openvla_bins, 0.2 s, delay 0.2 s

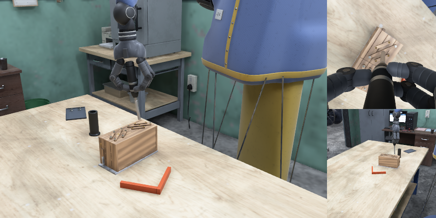R -104 -65 1110, 9 96 28, 98 -3 -20, 16, tips 0 -24 159, 15 16 158, -15 13 160. Base. Camera 593, 0 -93 -37

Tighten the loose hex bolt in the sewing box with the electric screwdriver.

134 128 129 124 100 122 0 128 128 128 128 128 128 128 128 128 128 128 128
